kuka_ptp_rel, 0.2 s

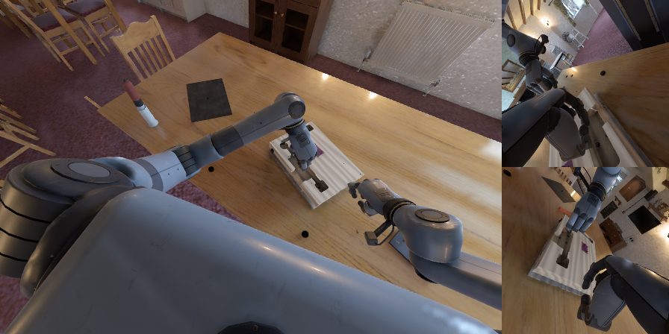R joints 84 103 -142 144 -22 -34 87, 378 -234 126, 16 -15 -98, 85 52 6, 1, tips 17 34 107, 25 59 109, 6 44 75, -13 40 67. L joints 32 20 -37 99 75 -89 -80, 465 -38 97, 13 -19 -97, 67 74 -6, 0, tips 17 -39 108, 24 -51 109, 6 -44 67, -13 -41 60. Torso joints 672. Base. Head 21 62. Camera 110 22 648, 44 17 -88, 36 -93 0

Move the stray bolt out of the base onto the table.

R: GRIP(0.6)
L: PTP_REL {A1 -3.86, A2 2.54, A3 0.94, A4 6.40, A5 -0.12, A6 -1.12, A7 1.56}
